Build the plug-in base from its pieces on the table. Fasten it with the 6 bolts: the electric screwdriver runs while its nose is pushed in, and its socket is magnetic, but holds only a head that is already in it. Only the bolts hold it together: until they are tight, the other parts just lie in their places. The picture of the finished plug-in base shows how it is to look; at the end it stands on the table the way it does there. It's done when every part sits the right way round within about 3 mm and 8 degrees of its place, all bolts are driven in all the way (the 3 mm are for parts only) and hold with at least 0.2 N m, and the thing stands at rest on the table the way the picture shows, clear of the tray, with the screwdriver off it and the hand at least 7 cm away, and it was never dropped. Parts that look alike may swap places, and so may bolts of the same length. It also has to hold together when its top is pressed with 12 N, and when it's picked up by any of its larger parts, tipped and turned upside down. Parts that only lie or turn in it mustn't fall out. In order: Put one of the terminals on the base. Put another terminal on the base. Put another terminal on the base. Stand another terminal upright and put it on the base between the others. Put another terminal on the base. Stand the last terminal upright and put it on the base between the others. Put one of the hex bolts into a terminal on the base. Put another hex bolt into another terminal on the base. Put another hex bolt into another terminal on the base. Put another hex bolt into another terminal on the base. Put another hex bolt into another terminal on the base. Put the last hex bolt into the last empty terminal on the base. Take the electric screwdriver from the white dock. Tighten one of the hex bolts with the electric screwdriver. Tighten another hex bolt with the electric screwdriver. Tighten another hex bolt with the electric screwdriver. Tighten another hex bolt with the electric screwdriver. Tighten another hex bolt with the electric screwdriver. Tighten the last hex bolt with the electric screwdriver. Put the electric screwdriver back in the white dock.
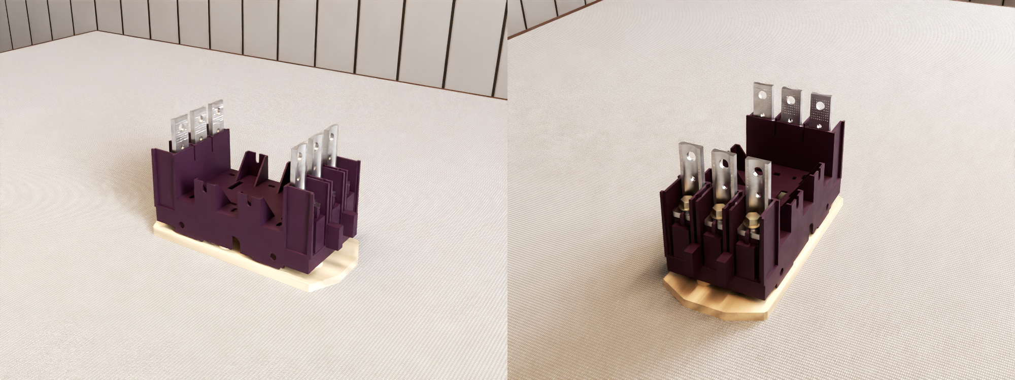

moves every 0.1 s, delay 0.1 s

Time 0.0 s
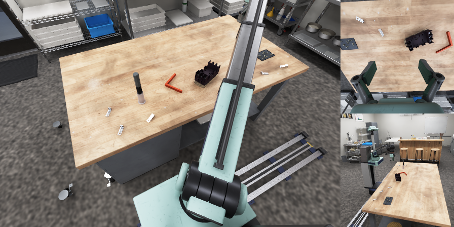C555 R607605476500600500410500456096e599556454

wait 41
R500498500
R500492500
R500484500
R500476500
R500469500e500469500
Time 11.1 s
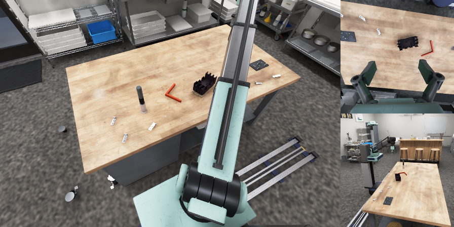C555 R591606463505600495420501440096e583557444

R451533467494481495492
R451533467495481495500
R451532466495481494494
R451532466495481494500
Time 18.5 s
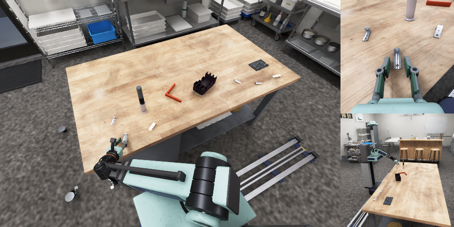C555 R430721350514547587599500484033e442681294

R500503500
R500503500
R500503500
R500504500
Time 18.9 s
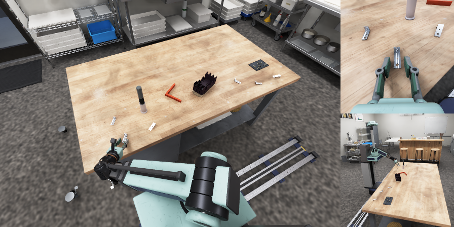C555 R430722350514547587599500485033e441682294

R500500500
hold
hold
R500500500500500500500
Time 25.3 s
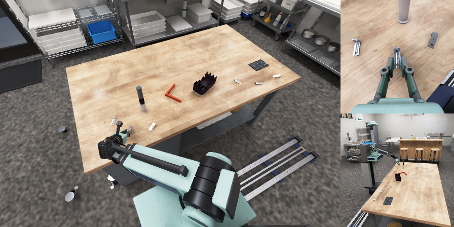C555 R437713363518566573597500476017e446667308

R514489525488505503500
R510492517492503502500
R506495510495502501500
R503498505498501501500
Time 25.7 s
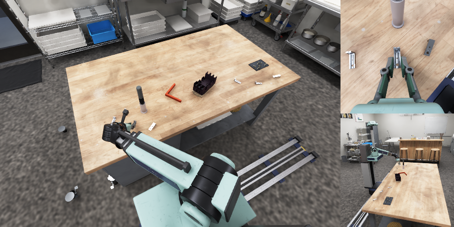C555 R442710371519576562596500471017e450659321

hold
hold
hold
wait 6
B500496500
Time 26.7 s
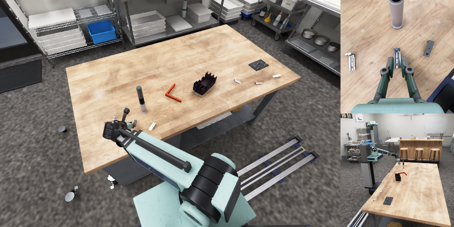C555 R443710372519577561595500470017e450658323

B500488500
B500477500
B500467500
B500458500
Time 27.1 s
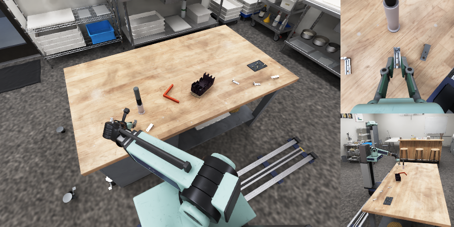C555 R443707379519577561596500470017e450655329

B500450500
B500443500
B500438501
B500434501
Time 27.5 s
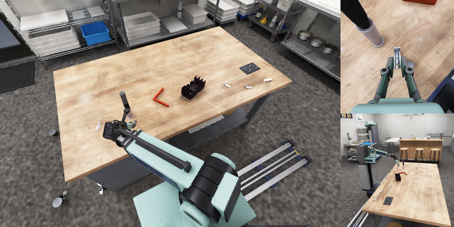C555 R444708377519577561596500471017e449656327

B500431500
B500430500
B500430500
B500432500
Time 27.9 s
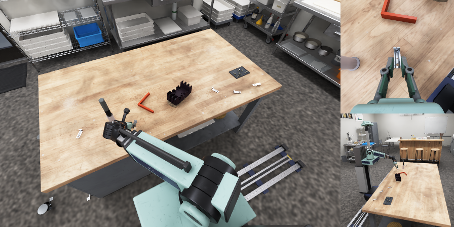C555 R447711379519577561595500470017e451660329

B500436500
B500442501
B500448501
B500456500
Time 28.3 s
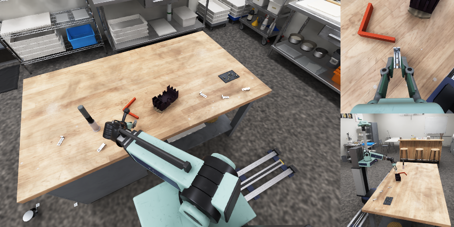C554 R444709377518577561596500471017e449657327

B500464500
B500474500
B500484500
hold
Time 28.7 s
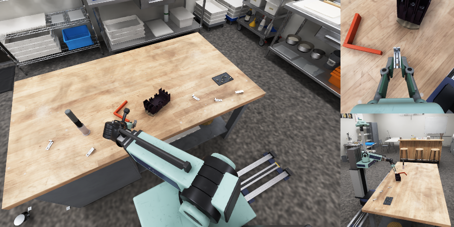C555 R443710380518577561596500471017e451658331

hold
hold
hold
hold
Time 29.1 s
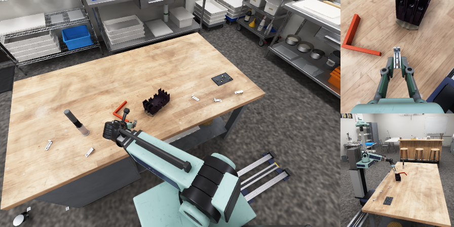C555 R443710380519577561596500471017e451658331

hold
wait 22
R501499501
R502497502499500500500
R504491506497501501500
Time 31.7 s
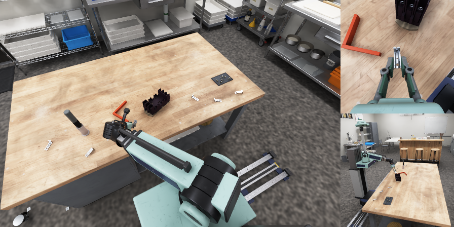C555 R443710380518577561596500471017e451658331

R507485511494502502500
R512477519491504503500
R517471526488505504500
R521467534485506506500
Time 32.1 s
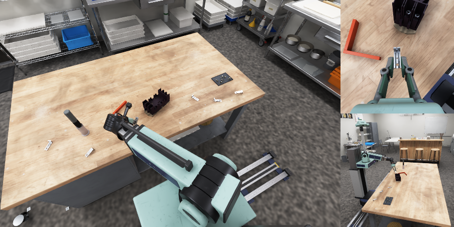C555 R446704384518582554595500468017e453653336

R523465538483507507500
R525466542482508508500
R526468543481508508500
R527472544481508508500
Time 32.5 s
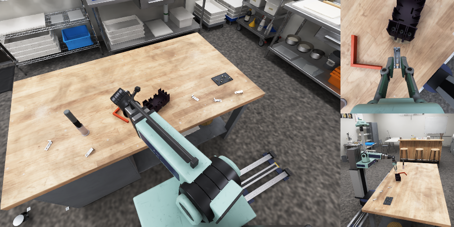C555 R453693397515593535592501460017e460639355

R527475544481508509500
R527479544481508510500
R527482545481508511500
R527486545482508511500
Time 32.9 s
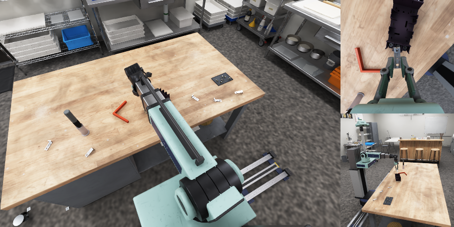C555 R463684412506599511587500451017e470628381

R527489544482508511500
R528493543482508511500
R529497543482508512500
R529502543483508513500
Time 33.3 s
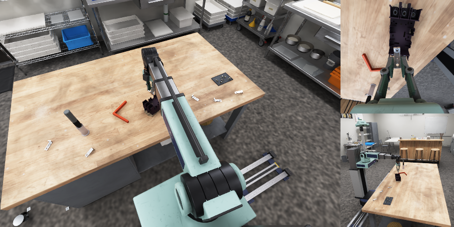C555 R473681429490599486581500442017e486624413

R529506543483508513500
R526510539485507512500
R522513534488506510500
R517515524491505508500
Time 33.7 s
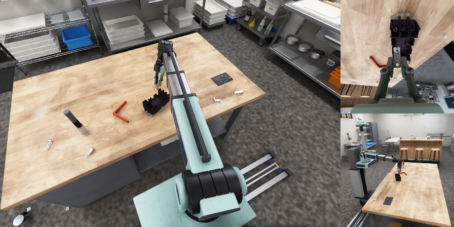C555 R482684443474592470576500435017e501630436

R512514516494504505500
R507511509497502503500
R502508504
hold
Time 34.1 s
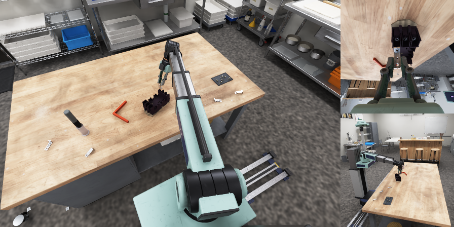C555 R485687447469589466574500432017e506635442

hold
hold
R500500500
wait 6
R500500500499500500500
hold
hold
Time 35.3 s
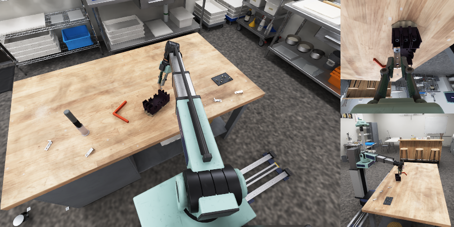C555 R485688448469589466574500432017e506636442

hold
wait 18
R501501501
R501502501499501501500
R501504501
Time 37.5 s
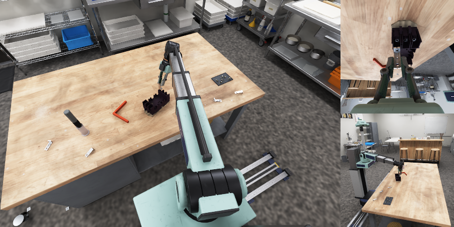C555 R485688448469588465574499432017e506636443

R501505501498501502500
R502505502498501502500
R502505502497501502500
R502506502497501502500
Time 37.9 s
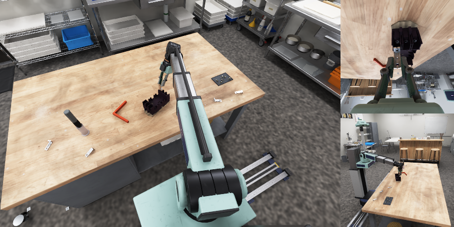C555 R486690448466587464573500431017e508638444

R501506501497500502500
R501507501497500503500
R500507500497500502500
R499507499498500502500
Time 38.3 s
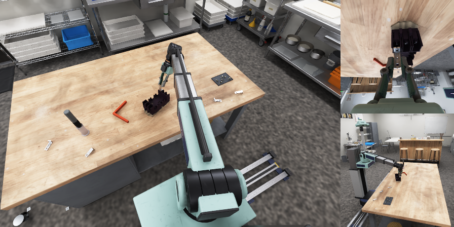C555 R486692449464585461573499431017e509641446

R498506498
R499505498
R499504498
hold
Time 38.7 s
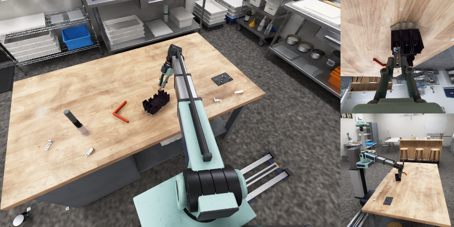C555 R486694448463584460573499431017e510644446

R498502500
hold
hold
R500501499
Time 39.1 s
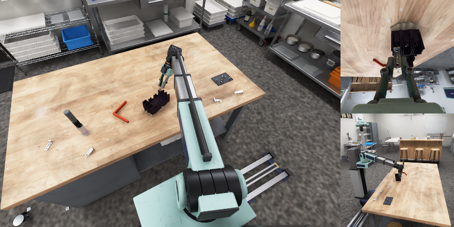C555 R486695448463584460573499431017e509644446

R501501498
hold
R500501498
R499501499
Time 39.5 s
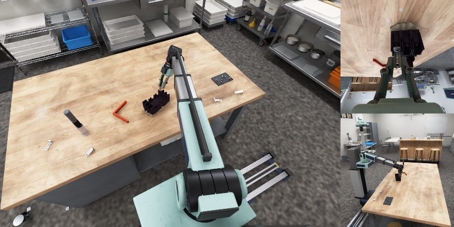C555 R486695448463584460573499431017e510645446

R498501500
R498501501
R499501501
R500501500
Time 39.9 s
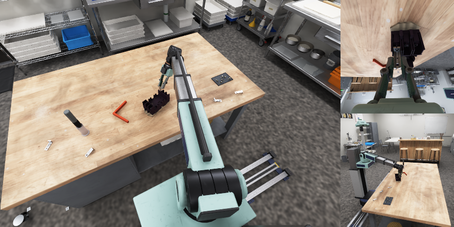C555 R485696448463584460573499431017e509645446

R501501499
hold
R500501499
R500502500
R499503500
